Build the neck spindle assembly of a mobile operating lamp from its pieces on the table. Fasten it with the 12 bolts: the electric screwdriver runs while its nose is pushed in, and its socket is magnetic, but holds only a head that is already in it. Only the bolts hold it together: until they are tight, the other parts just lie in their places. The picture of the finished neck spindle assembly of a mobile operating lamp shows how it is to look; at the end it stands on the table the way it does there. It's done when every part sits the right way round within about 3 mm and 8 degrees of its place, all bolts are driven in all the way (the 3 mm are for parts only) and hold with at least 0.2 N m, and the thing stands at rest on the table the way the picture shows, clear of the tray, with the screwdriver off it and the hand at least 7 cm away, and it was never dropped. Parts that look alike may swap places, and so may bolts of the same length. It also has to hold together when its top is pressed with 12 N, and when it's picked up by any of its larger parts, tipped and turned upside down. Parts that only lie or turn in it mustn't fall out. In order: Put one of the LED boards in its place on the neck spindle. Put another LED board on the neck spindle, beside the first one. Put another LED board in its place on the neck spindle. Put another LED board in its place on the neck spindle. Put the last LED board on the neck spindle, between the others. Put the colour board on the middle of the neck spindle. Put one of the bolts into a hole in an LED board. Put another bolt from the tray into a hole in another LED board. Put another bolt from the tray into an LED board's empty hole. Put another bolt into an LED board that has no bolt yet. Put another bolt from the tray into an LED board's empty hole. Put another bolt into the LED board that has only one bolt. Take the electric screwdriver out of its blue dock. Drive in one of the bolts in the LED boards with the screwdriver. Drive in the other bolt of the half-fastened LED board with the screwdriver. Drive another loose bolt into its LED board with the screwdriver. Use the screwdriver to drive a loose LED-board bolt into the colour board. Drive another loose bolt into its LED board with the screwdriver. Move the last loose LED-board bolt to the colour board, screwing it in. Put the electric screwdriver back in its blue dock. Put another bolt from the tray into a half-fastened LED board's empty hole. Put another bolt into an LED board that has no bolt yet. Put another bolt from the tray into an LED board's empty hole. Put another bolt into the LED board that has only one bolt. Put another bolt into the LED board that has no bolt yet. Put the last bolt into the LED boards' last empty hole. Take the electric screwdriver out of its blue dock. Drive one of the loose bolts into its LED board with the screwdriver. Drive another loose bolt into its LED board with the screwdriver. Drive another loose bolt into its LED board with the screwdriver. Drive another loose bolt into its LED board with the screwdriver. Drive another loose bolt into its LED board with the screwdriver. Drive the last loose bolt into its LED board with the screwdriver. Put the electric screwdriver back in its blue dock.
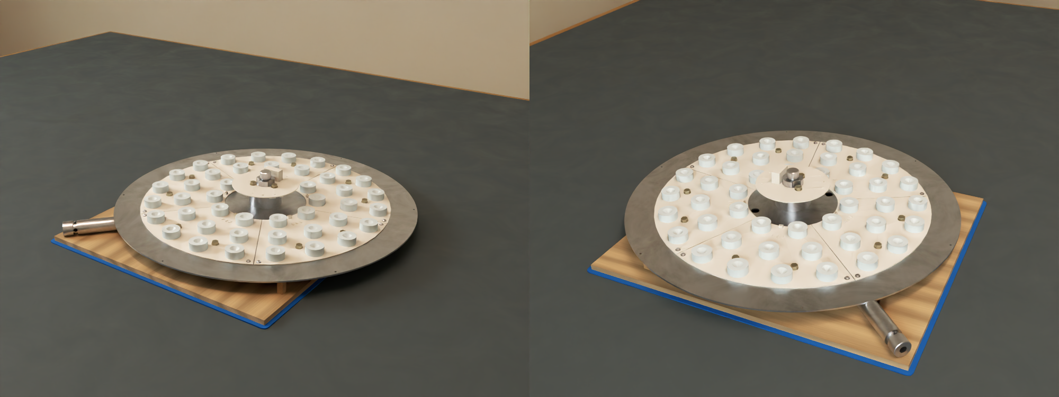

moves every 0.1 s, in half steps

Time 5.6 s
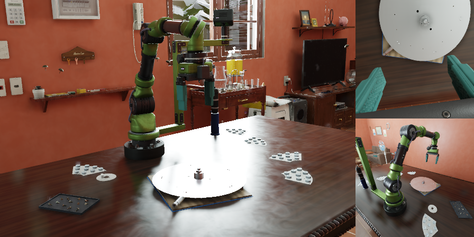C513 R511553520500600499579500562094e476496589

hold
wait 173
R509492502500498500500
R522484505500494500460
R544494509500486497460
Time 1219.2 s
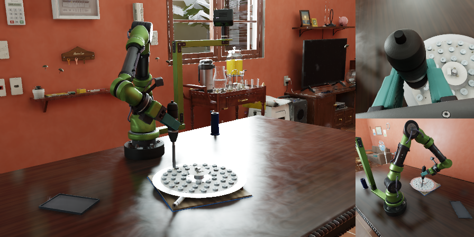C513 R494573550567561543554500416036e467495589

hold
hold
hold
hold
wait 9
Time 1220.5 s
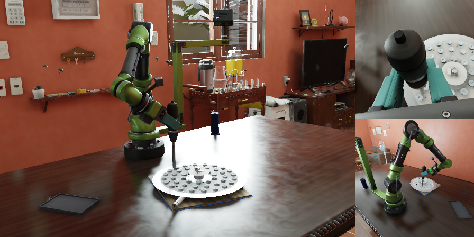C513 R494573550567561543554500416036e467495589

hold
hold
hold
hold
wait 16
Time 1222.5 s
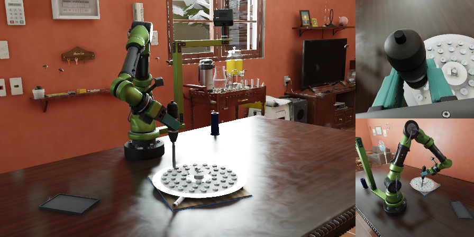C513 R494573550567561543554500416036e467495589

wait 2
R497498495
R489498489
R484502488
R487508490
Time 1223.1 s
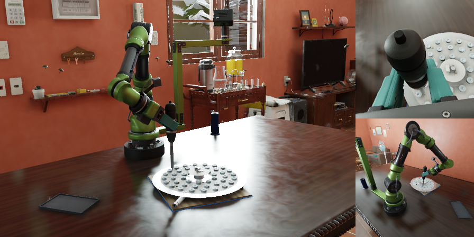C513 R492573548567561543554500416036e467495587

R495508493
hold
R501500498
hold
R500500500
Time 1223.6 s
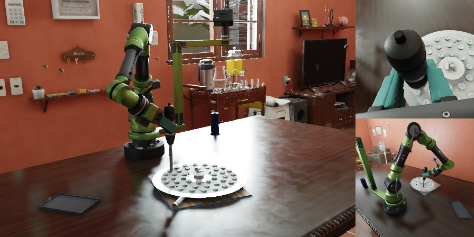C513 R492575547567561543554500416036e467496585

R500500500
R500502500
R500502500
R500502500
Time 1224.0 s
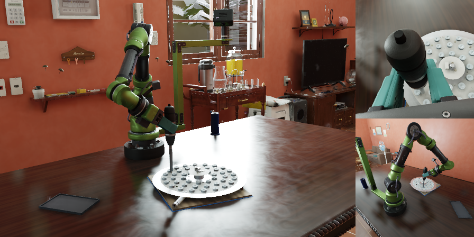C513 R492575547567561543554500416036e467496585

R500502500
R500502500
hold
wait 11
R500500500
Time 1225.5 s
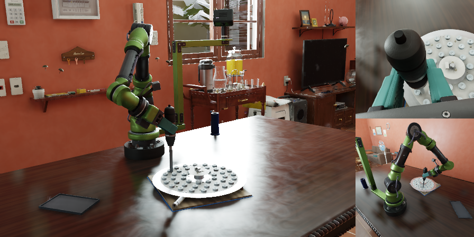C513 R492576547567561543554500416036e467496585

R500502500
R500502500
R500502500
R498502503
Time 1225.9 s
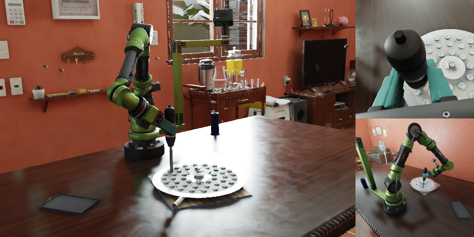C513 R492576547567561542554500416036e467497585

R495502503
R495502503500500500500
R499502502
R502502497
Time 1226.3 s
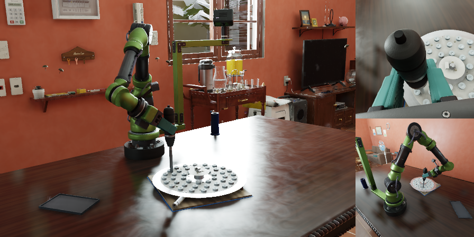C513 R491576547568561542553499415036e467496585

R506500492
R505500494
hold
R502502504
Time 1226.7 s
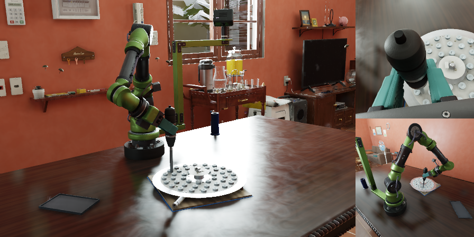C513 R492576547566561543554501416036e467497584

R500502510
R498500509
hold
R498502496
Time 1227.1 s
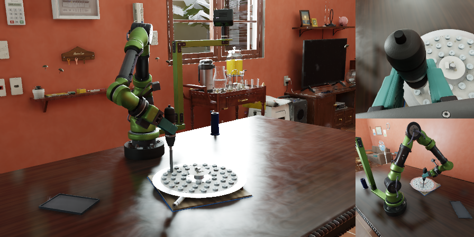C513 R492576548567562541553499416036e467496586

R497502490
R496502492
hold
hold
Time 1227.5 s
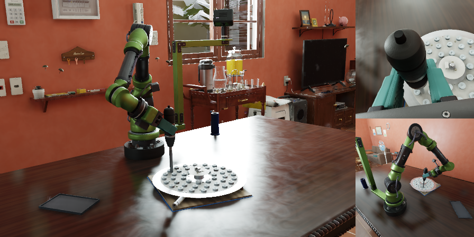C513 R491577547567560543554500416036e467497584

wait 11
R500502500
R502502501
R502502501
R502504501
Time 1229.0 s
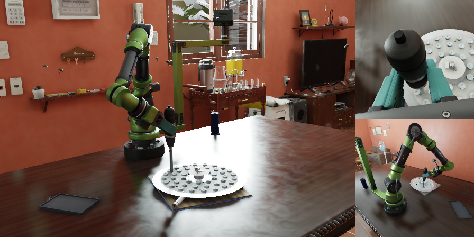C513 R492577547567561543554500416036e467497584

R499506502
R499508502
hold
R500506500
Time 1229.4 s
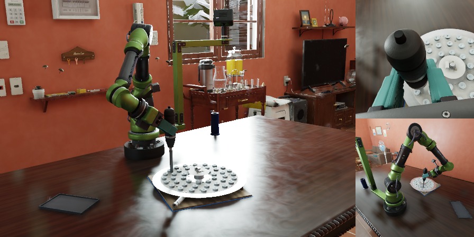C513 R492577547567561542554500416036e467497584

hold
R500506500
hold
R500506500
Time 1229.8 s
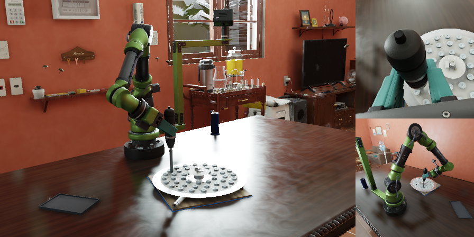C513 R492578547567561542554500416036e467497584

R500506500
hold
hold
hold
